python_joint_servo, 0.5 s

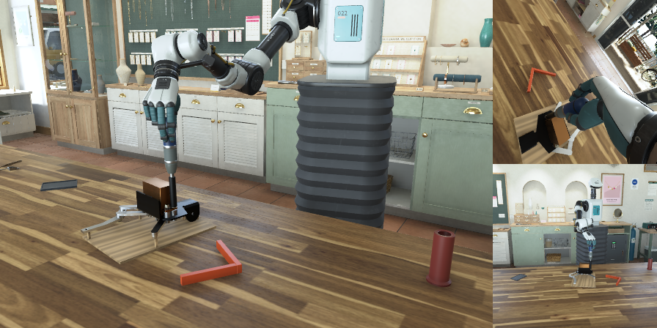R joints 44 19 69 28 -80 -20, 629 -353 261, -1 1 -100, 97 26 -1, 23, tips 15 26 124, 23 64 125, 7 66 125, -10 43 56, -22 42 50. Torso joints 444. Base. Camera 1545 139 474, -92 -30 -27, -31 95 0
arm.servo_j([0.773, 0.331, 1.207, 0.496, -1.395, -0.355])
arm.gripper.move(0.023)
arm.move_thumb(0.015, 0.026, 0.124)
arm.move_index(0.023, 0.064, 0.125)
arm.move_middle(0.007, 0.066, 0.125)
arm.move_ring(-0.010, 0.043, 0.056)
arm.move_little(-0.022, 0.042, 0.050)
torso.move(0.444)
base.move(0.000, 0.000, 0.000)

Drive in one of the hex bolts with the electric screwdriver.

arm.servo_j([0.772, 0.331, 1.219, 0.494, -1.409, -0.347])
arm.gripper.move(0.008)
arm.move_thumb(0.018, 0.057, 0.113)
arm.move_index(0.021, 0.048, 0.119)
arm.move_middle(0.006, 0.051, 0.119)
arm.move_ring(-0.010, 0.042, 0.056)
arm.move_little(-0.021, 0.042, 0.050)
base.move(0.000, 0.000, -0.001)
